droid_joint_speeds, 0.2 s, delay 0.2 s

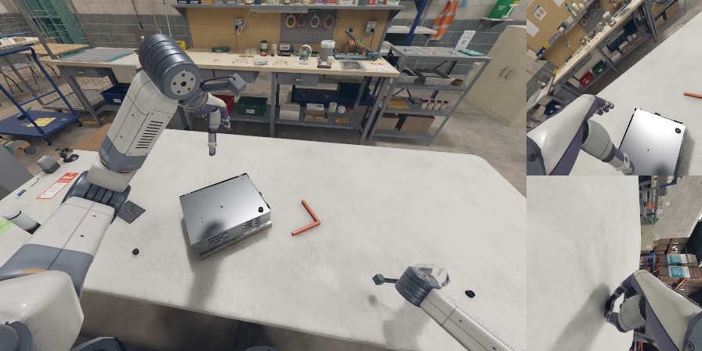R joints -1 54 -34 103 -11 -82 50, 400 -497 773, -23 -64 -73, 94 -34 0, 7, tips 15 30 124, 16 62 125, 7 44 67, -10 42 59, -22 41 53. L joints 65 33 -32 114 47 -115 44, 549 194 1180, 0 0 -100, -100 0 0, 96, tips 15 12 123, 21 -106 124, 4 -106 125, -13 -107 122, -28 -104 102. Torso joints 751. Base. Camera 131 12 1466, 71 11 -70, 15 -99 0

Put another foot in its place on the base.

[-0.23, 0.25, 0.28, 0.19, 0.41, 0.35, 0.20, 1.00, 0.000, 0.000, 0.000, 0.000, 0.000, 0.000, 0.000, 0.000, 0.000, 0.000, 0.000, 0.000, 0.000, 0.000, 0.000, 0.00, 0.00, 0.00, 0.01, 0.00, -0.01, 0.01, 0.00, 0.000, 0.000, 0.000, 0.000, 0.000, 0.000, 0.000, 0.000, 0.000, 0.000, 0.000, 0.000, 0.000, 0.000, 0.000, 0.000, 0.000, 0.000, 0.00]
